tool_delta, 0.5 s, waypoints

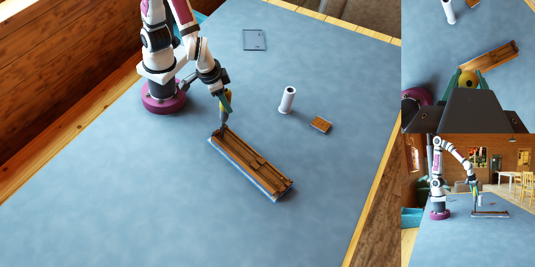R 83 756 690, 38 92 7, 18 0 -98, 34. Camera 946, 0 80 61, 100 0 0

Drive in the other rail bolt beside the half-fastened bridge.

R499500502500500500491
